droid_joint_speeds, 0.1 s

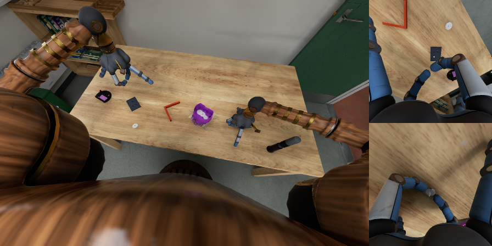R joints 65 74 -120 117 61 -72 -25, 516 -289 4, 0 0 -100, 6 100 0, 29, tips 0 -24 163, 146 0 157, 0 24 163, -146 0 157. L joints 78 77 -81 122 84 -105 42, 536 424 298, -1 0 -100, -100 0 1, 7, tips 0 13 163, 146 0 157, 0 -14 162, -144 0 160. Torso joints 359. Base. Camera 96 12 821, 42 8 -90, 18 -98 0

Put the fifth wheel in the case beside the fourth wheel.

[0.00, 0.00, 0.00, 0.00, 0.00, 0.00, 0.00, 0.88, 0.000, 0.041, 0.000, 0.000, 0.000, 0.000, 0.000, -0.051, 0.000, 0.000, 0.000, 0.000, 0.00, 0.00, 0.00, 0.00, 0.00, 0.00, 0.00, 0.96, 0.000, 0.000, 0.000, 0.000, 0.000, 0.000, 0.000, 0.000, 0.000, 0.000, 0.000, 0.000, 0.000, 0.000, 0.000, 0.00]
